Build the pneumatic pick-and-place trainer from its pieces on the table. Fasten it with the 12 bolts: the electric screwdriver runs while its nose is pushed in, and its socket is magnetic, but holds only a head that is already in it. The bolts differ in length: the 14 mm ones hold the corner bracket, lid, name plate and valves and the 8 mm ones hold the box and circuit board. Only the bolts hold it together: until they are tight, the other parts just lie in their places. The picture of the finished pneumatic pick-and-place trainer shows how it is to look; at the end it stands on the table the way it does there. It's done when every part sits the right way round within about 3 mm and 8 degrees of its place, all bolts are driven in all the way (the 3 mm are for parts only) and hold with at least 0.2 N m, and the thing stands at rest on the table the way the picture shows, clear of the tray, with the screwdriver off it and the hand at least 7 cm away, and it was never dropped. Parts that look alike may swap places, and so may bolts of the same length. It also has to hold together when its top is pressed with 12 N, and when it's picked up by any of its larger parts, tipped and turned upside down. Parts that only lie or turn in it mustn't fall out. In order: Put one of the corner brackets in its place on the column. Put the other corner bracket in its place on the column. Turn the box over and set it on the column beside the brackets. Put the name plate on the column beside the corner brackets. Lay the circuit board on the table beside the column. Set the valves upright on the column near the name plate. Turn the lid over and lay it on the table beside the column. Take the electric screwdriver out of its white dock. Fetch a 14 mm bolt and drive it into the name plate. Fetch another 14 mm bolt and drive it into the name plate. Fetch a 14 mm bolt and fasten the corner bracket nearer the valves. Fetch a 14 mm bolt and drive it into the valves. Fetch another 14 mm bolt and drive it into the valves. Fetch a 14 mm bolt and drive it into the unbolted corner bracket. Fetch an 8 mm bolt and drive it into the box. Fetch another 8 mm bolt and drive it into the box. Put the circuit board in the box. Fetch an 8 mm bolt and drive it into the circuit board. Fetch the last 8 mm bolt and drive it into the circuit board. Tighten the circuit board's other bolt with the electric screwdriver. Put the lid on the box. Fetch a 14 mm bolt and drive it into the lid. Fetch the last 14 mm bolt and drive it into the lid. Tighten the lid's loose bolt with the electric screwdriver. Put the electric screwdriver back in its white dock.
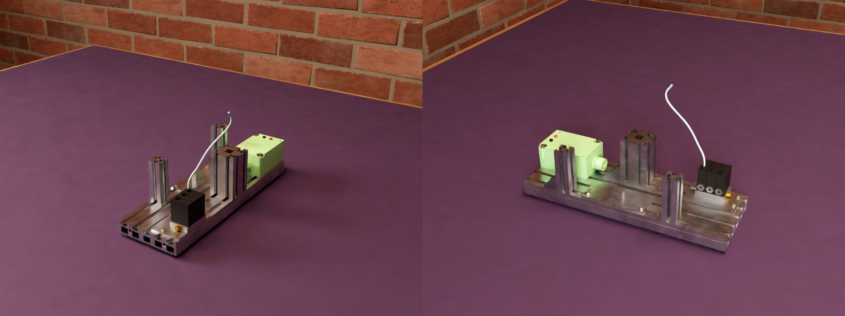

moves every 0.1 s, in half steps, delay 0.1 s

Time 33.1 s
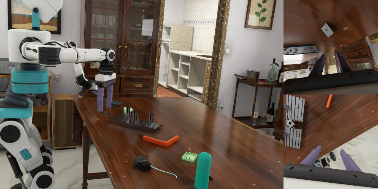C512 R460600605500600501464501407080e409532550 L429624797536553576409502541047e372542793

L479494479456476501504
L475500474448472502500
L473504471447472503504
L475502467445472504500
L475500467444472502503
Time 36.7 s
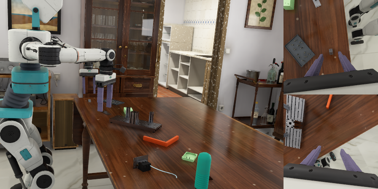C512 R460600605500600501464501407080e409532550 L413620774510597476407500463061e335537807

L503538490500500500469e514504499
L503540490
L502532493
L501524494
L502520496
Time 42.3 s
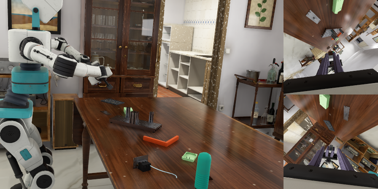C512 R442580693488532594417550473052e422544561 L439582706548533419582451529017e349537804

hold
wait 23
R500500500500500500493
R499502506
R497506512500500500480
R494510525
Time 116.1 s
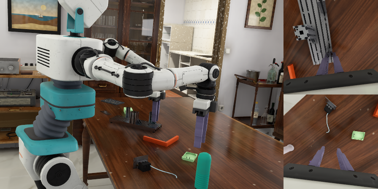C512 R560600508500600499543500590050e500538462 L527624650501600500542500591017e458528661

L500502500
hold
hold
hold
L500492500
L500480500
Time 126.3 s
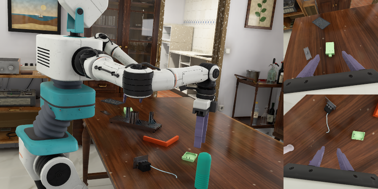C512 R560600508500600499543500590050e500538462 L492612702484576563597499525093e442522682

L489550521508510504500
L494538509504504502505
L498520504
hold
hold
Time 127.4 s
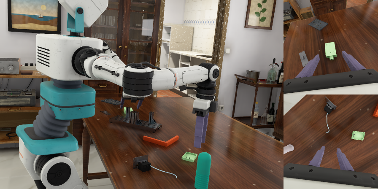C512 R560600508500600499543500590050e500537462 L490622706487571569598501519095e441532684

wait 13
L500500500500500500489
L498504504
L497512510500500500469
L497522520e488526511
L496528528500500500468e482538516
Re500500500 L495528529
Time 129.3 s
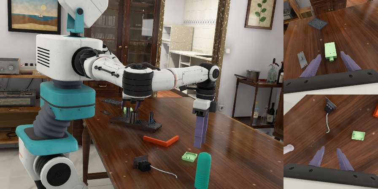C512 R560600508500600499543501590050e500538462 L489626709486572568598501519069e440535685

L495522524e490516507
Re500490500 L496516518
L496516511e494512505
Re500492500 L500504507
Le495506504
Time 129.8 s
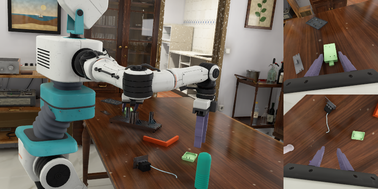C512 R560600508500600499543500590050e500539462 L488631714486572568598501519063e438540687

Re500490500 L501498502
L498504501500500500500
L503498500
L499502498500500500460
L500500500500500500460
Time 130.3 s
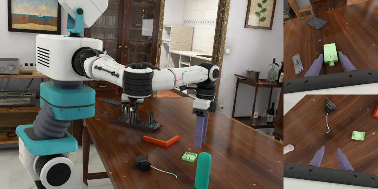C512 R560600508500600499543501590050e500538462 L488631714487571569598500519063e438540687

L500500500500500500460
hold
L500500500500500500460
L500500500500500500490
L500500500500500500490
L500500500500500500490
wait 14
L500496500
L500486500
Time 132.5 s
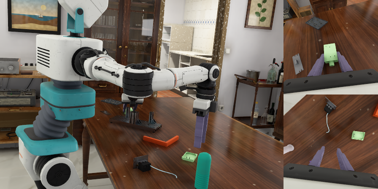C512 R560600508500600499543500590050e500538462 L488631714487571569598500519050e438540687

L500468497
L502448496497500500500
R498500504501500502500 L502434493494498499500
R495498514504502505500 L502428489494496499500
R489494531506504508503 L506432475488496497500
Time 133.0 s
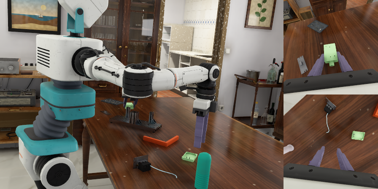C512 R560600508499600500544500590050e500537463 L488618713487573567598500519050e435531690

R478488554511508512500 L510442457477496493500
R468484574516512518507 L514452436468494487500
R463480591520512523500 L520462417459492483500
R461478600521514524504 L525470403451490482500
R459478604522516526500 L525474398448490482500
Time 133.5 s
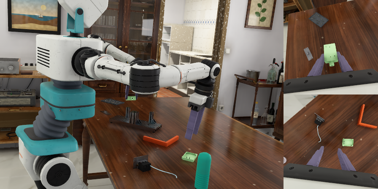C512 R553596524487598512551496586057e505535466 L491605699492588547597496524050e429524692

R459478604522514526503 L527478397447490480500
R459474604522514526500 L530480394447488477500
R459472604522514526504e524484525 L529480393445488477500
R460474603524514525500 L529478393445490477500
R461474605524516525504 L529476393445490477500
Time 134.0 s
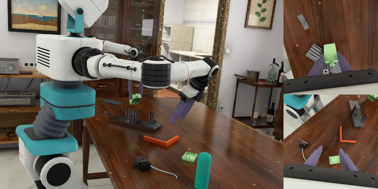C512 R542590553467588534563494577068e513532474 L499598671509600500593492537050e422527696

R461474605522516526500 L529474393445490477500
R463472603522516526503 L532472393445490477500
R463472603524516525500e521496527 L530470394445490477500
R465472602524514525504 L530468397447488477500
R466470604524514525500 L529468403450488478500
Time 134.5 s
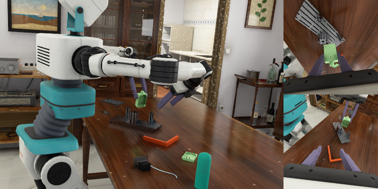C512 R531582582454569556575496566075e520531481 L507590642531583454587495549050e416537700

R467478598521514521500 L526472412454492479500
R467494583515512516500e517504529 L522476430461494482500
R470504563510508510500 L516482448472494486500
R477510540 L509488466481496492500
R486510518503500500505 L505492481491498494500
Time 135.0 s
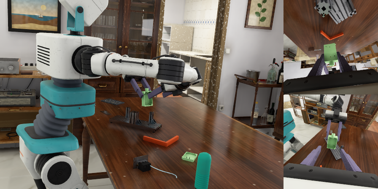C512 R522578606450551570582501557079e525532490 L513582621547554430583500557050e413549699

R495506506
hold
L500500500
R500500500500500500505
R500500500500500500497
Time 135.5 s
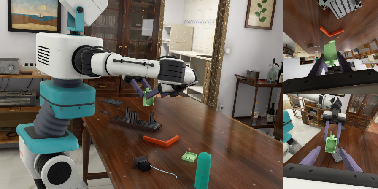C512 R521580608450550571582501557084e526532491 L514581618549550429582501557050e413550699

hold
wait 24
R500500500500500500493
R496504505
R491508512500500500479
R483516523
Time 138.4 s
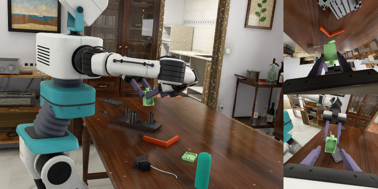C512 R520580609450550571582501557081e526532492 L514581618549550429582501557050e413550699

R477522530501502502500
R479520529
R484516522
R488512517
R491508512
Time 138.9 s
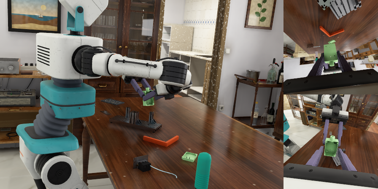C512 R515585615450549571582501557060e529534496 L514581618549550429582501557050e413550699

R495504506
hold
hold
R500500500500500500460
R500500500500500500460
R500500500500500500460
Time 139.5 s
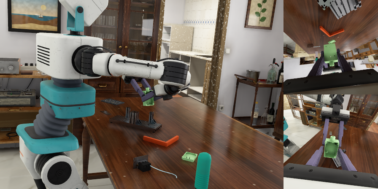C512 R514586617450550571582501557052e529534498 L514581618549550429582501557050e413550699

R500500500500500500460
R500500500500500500490
R500500500500500500490
R500500500500500500490
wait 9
L500500500500500500514
L500500500500500500509
hold
hold
hold
hold
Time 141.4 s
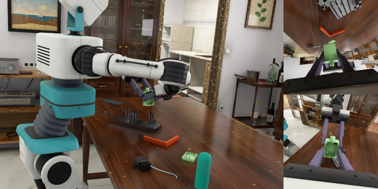C512 R514586617450550571582501557049e529534498 L514581618549550429582501557059e413550699

L498500501
L495496506
L489488516500500500506
L480478530
L472472539498500501516
L469472541
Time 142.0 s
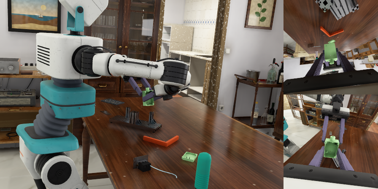C512 R514586617450549571582501557049e529534498 L511579622549550429582501557059e409549700

L473474538500500500514
L482480526
L489490516
hold
L498498501
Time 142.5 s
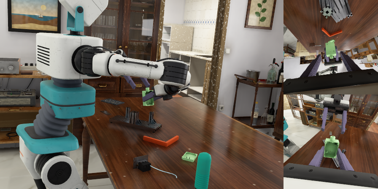C512 R514586617450550571582501557049e529534498 L505573631549550429582501558078e401547702

hold
L500500500
hold
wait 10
R501502502498498497500 L496502505503502500500
R501508504494496492500 L490506513506504501500
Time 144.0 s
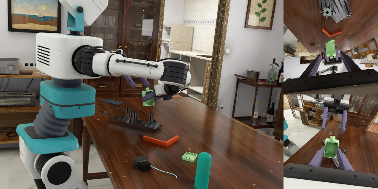C512 R514586617450550571582501557049e529534498 L505573631549550429582501557078e401547702

R503516510488494484500 L479512529510506503500
R503526518480490477500 L465518547518508507500
R505534524471486469500 L453524564526514508500
R509540526467482460500 L442532576530518510500
R511544527463482455500 L437534586533518510500
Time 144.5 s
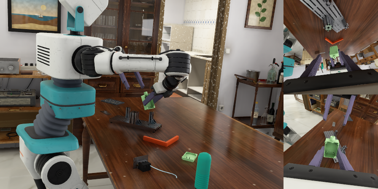C512 R515593622457571556576495565049e533528509 L496577643540564434587496549078e397544703

R513544528463482455500 L435534590534518512500
R513540528463482455500e482432629 L435532590534518512500
R513538528463482455500 L438534590534518512500
R515536526463482455500 L436534591534520512500
R516536528463482455500 L437534593536520511500
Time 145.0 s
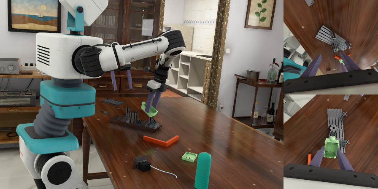C512 R519605630490598516558493581049e528509549 L477588670521586454595492529078e388538704

R516536528465482457500 L439532592536518511500
R514536525466482458500 L436530591535518513500
R510540520473486468500e447532593 L435528590535518513500
R506548515484490479500e472550556 L438526590536518511500
R503548508493496490500 L445524582532516509500e469490496
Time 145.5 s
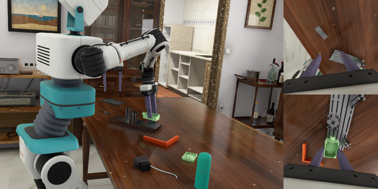C512 R523617636522597489544501590049e514514577 L459596695506598483599495510078e380537704

R500536503499498496500e500532513 L452520572527514509500
R498520501 L463516553520512507500e480496497
R497510500500500500500 L475512534514508505500
L489504518
L495504506
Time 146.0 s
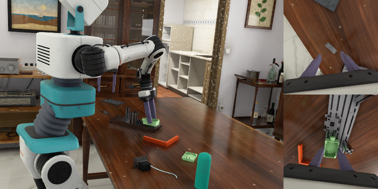C512 R522622636524596488544500590049e513519579 L450600707501600499600499500078e375536703

hold
L500500500501500502500
hold
hold
hold
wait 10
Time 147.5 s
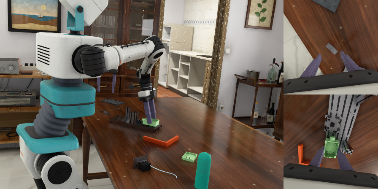C512 R522622636524596488544500590049e513519579 L450600708500600499600500500078e375536703

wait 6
R502504499501500502500
R503508498
R502510499
R501510502
R501510502
R500508500
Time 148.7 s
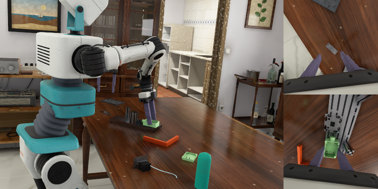C512 R523624636523597488544500590049e514520579 L450600708500600499600500500078e375536703

hold
hold
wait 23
R500500500
R500500500500500503514
R500500500501500502511
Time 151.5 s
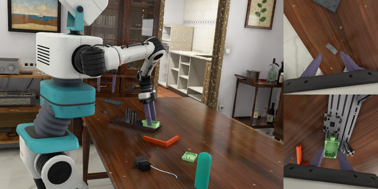C512 R523624636524597489544500590049e514520579 L450600708500600499600500500078e375536703

hold
hold
R500494500
R497486500
R497472500
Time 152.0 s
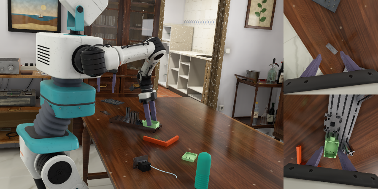C512 R523624636523597489544500590060e514520579 L450600708500600499600500500078e375536703

R496458501
R495452504
R495462504
R496476501
R497490500
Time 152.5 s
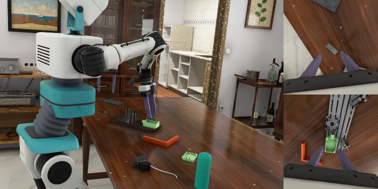C512 R522614637523597489544500590060e514514577 L450600708500600499600500500078e375536703

hold
hold
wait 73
R502500499
R503498490 L500502500500506500500
R506498478 L502504499500516500496
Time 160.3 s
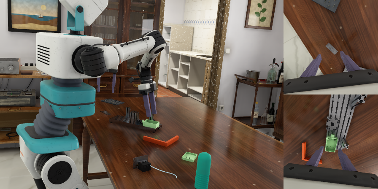C512 R521612637523597489544500590060e514513577 L450600708500600499600500500078e375536703

R516496458500500503500 L502508499500530500500
R522494436501500504500 L502512499500544500492
R525492418504500505500 L502516499500556500500
R528490408502500506500 L500518497500562500496
R527490404e541490401 L499518498500562500500
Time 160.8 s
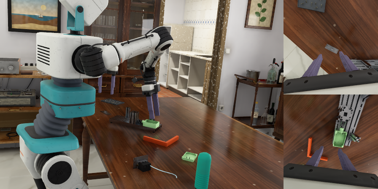C512 R526611623521597490544500590060e521508564 L451603707500600499594500467070e376536703

R529492403501502504500e539504393 L502518499500562500496
R529492403502502506500e534512386 L502518499500564500500
R529492403500500507500e526518382 L502518499500564500496
R529492403499500506500e516526382 L500518497500564500500
R531492401501500504500e508530381 L500518497500564500497e500498500
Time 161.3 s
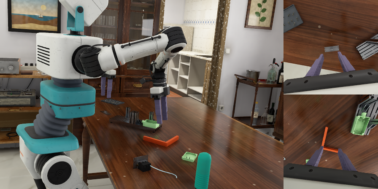C512 R534608596515599493544500590060e531508533 L451608707499600500559500419058e376538703

R532490403501500504500 L500518500500562500500
R530490404501500504500e486532385 L502518499500562500500
R527492404501500504500 L500520497500564500500
R529492403501500504500 L502516499500564500497
R530490404501500504500 L500516500500562500507
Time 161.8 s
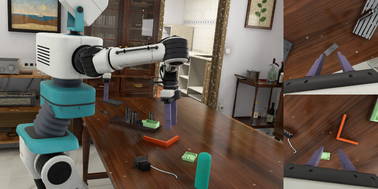C512 R542606569511599495544500590060e528517500 L450613706499600500502500400055e376539703

R530492404499500506500e455544411 L502518499500562500500
R529492403499502506500 L502518499500564500500e501498502
R528492401499502506500 L502518499500564500500
R529488400501500504500e446530436 L502514499500558500500
R529490400501500504500 L499516498500552500500
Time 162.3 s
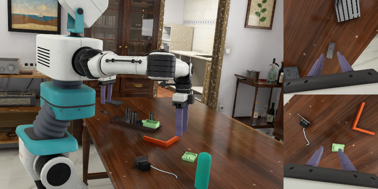C512 R550603542506600497544500590060e515528476 L451618706500600501445500417052e377540703

R529492403501500504500 L500512500500540500500
R527492404501500504500 L500508500500524500500
R526490412501500504500 L502502499500510500500
R522492423
R518494444498502501500 L500500500
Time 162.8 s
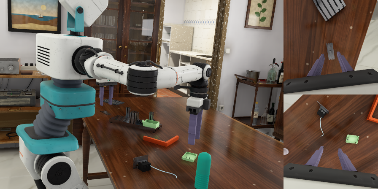C512 R558600514501600500543500590060e500538463 L451620706500600501421500438052e377540703

R512496466498502501500 L500500500500500500500
R506498485498500501500
hold
R500500500
hold
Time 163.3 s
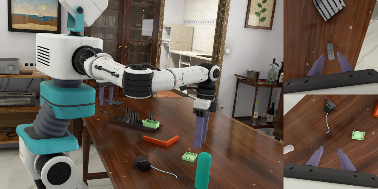C512 R560600507500600499544500590060e500538462 L451620706500600501421500438052e377540703

hold
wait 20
L500502500500500500489
L500508500
L501516502500500500469
L501530502
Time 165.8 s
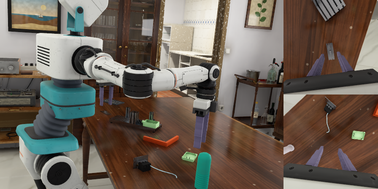C512 R560600507500600499544501590060e500538462 L451621706500600501421500438047e377540703

L502540499500500500495
L502540499
L501532502
L500524500
L500518500
